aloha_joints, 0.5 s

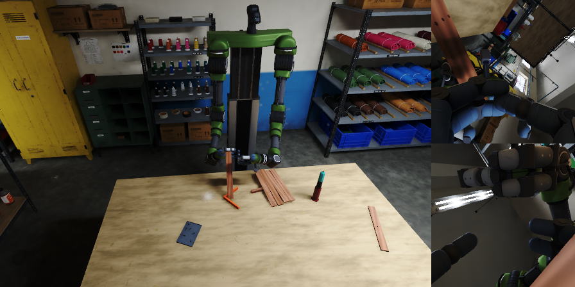R joints 15 -3 65 151 -89 102, 475 -139 1051, 30 88 38, -47 48 -74, 54, tips 0 -36 134, 12 35 135, -12 35 135. L joints -17 18 54 122 -72 97, 525 -150 1016, -19 -97 -18, 52 -25 82, 0, tips 0 0 124, 12 -3 128, -12 -3 128. Torso joints 740. Base. Camera 1743 -369 2000, -82 6 -57, 8 100 -1
[-0.297, 0.319, 0.946, 2.133, -1.261, 1.700, 0.00, 0.000, 0.000, 0.124, 0.012, -0.003, 0.128, -0.012, -0.003, 0.128, 0.263, -0.050, 1.141, 2.632, -1.561, 1.778, 0.42, 0.000, -0.036, 0.134, 0.012, 0.035, 0.135, -0.012, 0.035, 0.135, 0.740, 0.000, 0.000, 0.000]

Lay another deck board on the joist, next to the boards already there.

[-0.297, 0.318, 0.947, 2.133, -1.261, 1.700, 0.00, 0.000, -0.004, 0.123, 0.012, 0.003, 0.126, -0.012, 0.003, 0.126, 0.392, -0.243, 1.500, 2.627, -1.552, 1.774, 0.43, 0.000, -0.036, 0.134, 0.012, 0.035, 0.135, -0.012, 0.035, 0.135, 0.740, 0.000, 0.000, 0.000]
